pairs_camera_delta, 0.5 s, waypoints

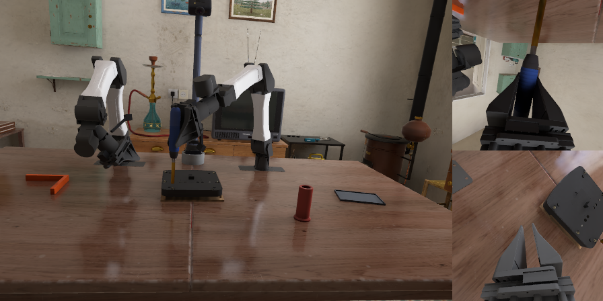R -318 27 1102, 49 68 55, 84 -20 -50, 18. L -153 -20 929, -60 51 -62, 78 20 -59, 30. Camera 386, 7 -97 -23

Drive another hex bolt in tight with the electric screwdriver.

R: position x=+0 y=+0 z=+0 rotation rx=+0.0 ry=+0.0 rz=+0.1 | L: position x=+1 y=+4 z=-1 rotation rx=-0.1 ry=-0.4 rz=-0.8 grip=-10
